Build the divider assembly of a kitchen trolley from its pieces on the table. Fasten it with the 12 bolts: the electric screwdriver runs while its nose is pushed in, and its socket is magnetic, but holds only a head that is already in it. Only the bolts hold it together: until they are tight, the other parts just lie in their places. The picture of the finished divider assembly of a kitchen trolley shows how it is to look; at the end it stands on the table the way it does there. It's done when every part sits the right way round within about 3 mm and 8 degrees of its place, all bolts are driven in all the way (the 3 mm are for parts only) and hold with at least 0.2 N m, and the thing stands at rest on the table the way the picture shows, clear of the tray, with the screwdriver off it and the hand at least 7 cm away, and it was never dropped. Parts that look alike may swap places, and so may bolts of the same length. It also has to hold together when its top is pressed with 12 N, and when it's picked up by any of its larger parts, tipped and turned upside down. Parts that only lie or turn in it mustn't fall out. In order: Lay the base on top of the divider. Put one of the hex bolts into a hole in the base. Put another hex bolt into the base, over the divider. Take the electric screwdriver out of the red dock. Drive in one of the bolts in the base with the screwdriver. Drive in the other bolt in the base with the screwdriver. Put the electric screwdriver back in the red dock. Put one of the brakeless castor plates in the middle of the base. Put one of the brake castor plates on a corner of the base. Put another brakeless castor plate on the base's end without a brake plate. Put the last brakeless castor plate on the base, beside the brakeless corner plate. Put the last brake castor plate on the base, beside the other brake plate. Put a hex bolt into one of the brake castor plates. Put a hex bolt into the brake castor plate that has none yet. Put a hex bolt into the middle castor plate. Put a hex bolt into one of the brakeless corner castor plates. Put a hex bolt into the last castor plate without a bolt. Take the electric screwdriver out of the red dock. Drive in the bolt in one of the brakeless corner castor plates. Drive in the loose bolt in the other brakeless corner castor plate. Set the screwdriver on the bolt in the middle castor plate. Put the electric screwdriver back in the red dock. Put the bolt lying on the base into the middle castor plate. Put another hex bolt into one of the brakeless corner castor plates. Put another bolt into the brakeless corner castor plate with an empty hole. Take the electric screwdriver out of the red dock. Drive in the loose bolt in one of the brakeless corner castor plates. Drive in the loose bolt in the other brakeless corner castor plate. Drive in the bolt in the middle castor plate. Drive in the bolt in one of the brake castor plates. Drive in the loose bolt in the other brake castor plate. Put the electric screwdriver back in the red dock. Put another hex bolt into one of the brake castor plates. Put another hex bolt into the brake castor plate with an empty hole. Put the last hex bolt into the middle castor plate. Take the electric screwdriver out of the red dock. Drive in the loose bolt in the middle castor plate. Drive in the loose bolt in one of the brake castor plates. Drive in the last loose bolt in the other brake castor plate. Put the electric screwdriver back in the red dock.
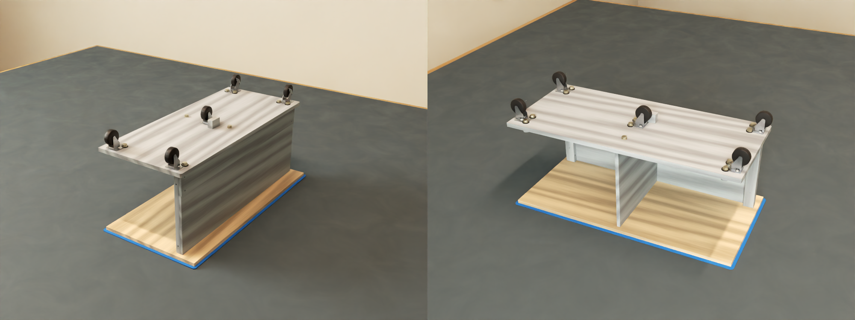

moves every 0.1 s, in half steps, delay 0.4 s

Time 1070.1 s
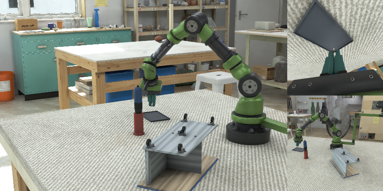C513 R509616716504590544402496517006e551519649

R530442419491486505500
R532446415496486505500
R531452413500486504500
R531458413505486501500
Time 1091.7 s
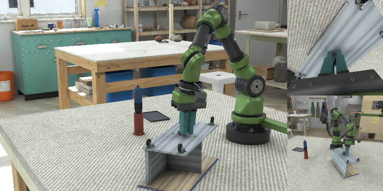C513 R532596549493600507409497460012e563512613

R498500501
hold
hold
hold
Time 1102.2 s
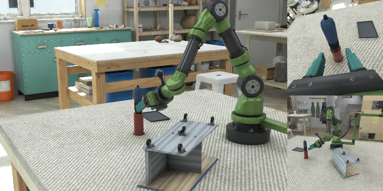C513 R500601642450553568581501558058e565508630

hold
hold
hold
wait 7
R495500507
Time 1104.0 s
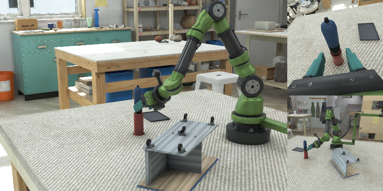C513 R497602645451553569581500558058e564508631

R495500507
R499500503
hold
R500500500500500500460
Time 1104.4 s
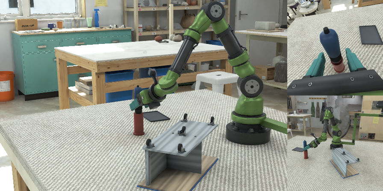C513 R493602651451553569581500558058e563509633

R500500500500500500460
R500500500500500500460
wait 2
R500500500500500500460
R500500500500500500467
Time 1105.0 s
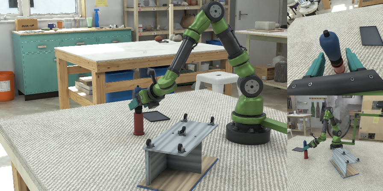C513 R493602652450553569581500558058e563509633

hold
hold
hold
hold
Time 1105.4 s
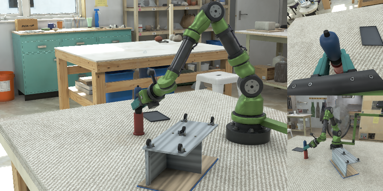C513 R493602652450553569581500558033e563509633

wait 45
R500496500
R500488500
R500474500
R500458500
R500442500
R499428498
R499422498
R500420500
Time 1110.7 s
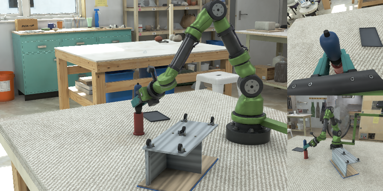C513 R493598652451553569581500558033e565508633

R499428494501498502500
R502444483504494502500
R504450468504488502500
R510446448504482502500
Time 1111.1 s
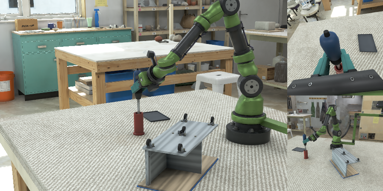C513 R493582652451553569581500558033e576503633

R515446429505478501500
R520454415504474500500
R523464406502472499500
R524474401499470498500
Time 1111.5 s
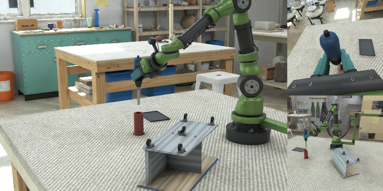C513 R493570646445552566577500564033e586500632

R526484400499468498500
R528490399499468498500
R532492399497468499500
R535490400498468501500
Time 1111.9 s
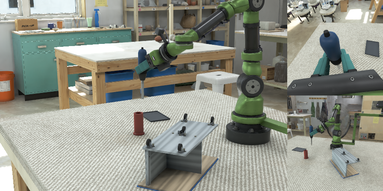C513 R498560627433550555562498578033e597499630

R536490399498466501500e526502497
R539488399498464501500
R540488401497464502500
R544488399497462502500
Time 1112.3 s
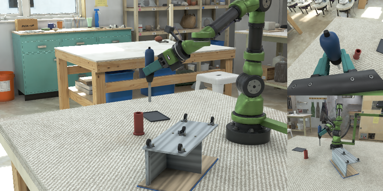C513 R504558604422552536541499591033e604499630

R545490401499460503500
R546494403499456503500
R546504407498456501500
R545514417500456500500
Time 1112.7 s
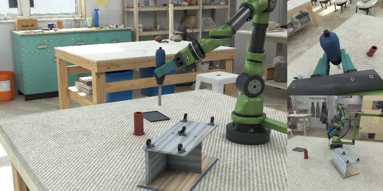C513 R513556582415551513515501599033e609500630

R538524434502460499500
R531530453502466496500
R522530469502472496500
R512524481502480496500
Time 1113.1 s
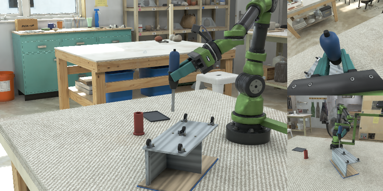C513 R523556561415550484482501598033e611500631

R507516492501490497500
R503506498500496500500
hold
R500500500500500500500
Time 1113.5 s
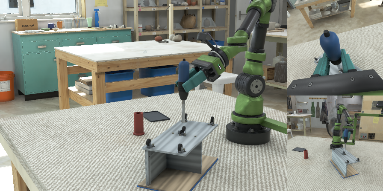C513 R529562551422552465459500591033e611500632

hold
hold
hold
hold
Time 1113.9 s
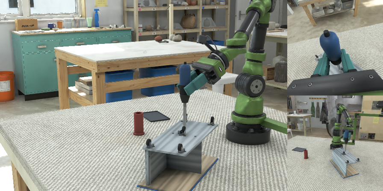C513 R530564550424553463456500590033e611500632

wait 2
R500504500
R500514500
R500520500
R503518501
R503516501
R501512502
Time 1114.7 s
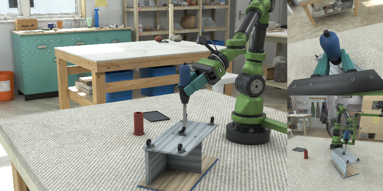C513 R529565550424553463456500590033e610500631

R500508500
R500504500
R501502502
R501502502
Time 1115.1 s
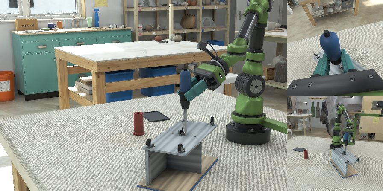C513 R530569550424553463456500590033e608499630

R498500501
R495500503
R494498501
R496500498
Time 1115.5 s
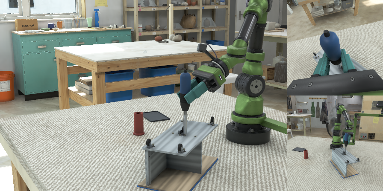C513 R530570551424553463456500590033e607499630

R499500494
R503498494
R506498499
R506498503
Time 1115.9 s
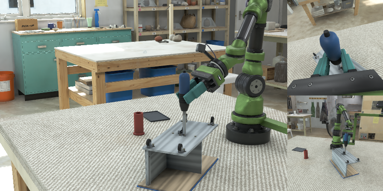C513 R529570551424553463456501590033e607499630

R505500504
R500500504
R495500503
R493502500
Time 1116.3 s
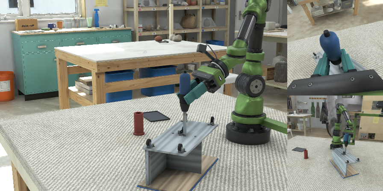C513 R530570550424553463456500590033e606499629

R496502498
R500502496
R502500496
R505500497
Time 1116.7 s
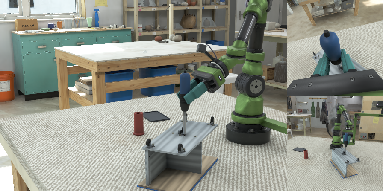C513 R529570551424553462456501590033e607499630

R504500500
R502502503
R500502504
R497502502
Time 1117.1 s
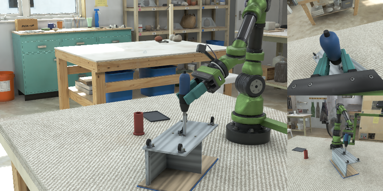C513 R529570550424553463456500590033e605499629

hold
R497504499
R499504498
hold
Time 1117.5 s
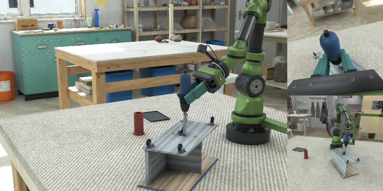C513 R530570551424552462456500590033e606499630

R500504500
hold
hold
R500502500
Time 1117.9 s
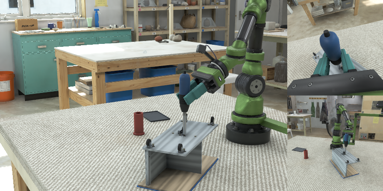C513 R529571550424553463456500590033e606499629

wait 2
R500504500
R500506500
R500508500
R500508500
R500508500
